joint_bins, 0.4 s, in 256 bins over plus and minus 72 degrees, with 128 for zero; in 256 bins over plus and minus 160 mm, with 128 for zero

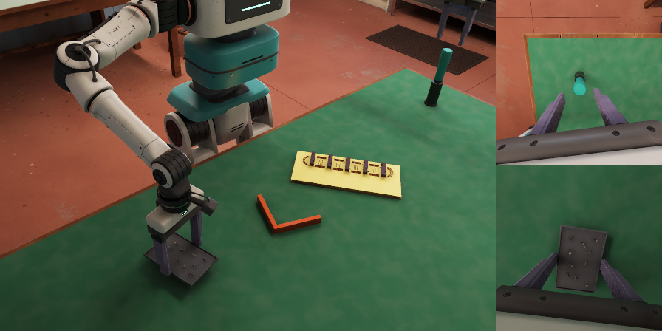R joints 84 67 -109 82 -89 66 0, 455 -472 43, -1 0 -100, 26 -97 0, 96. L joints 79 80 -62 64 -100 104 -100, 397 649 255, 0 0 -100, 99 14 0, 64. Torso joints 382. Base. Camera 1063 -785 854, -59 50 -63, 63 77 1

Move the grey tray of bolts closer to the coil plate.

130 132 128 157 117 131 175 171 126 128 130 128 128 128 128 128 129 128 128 128
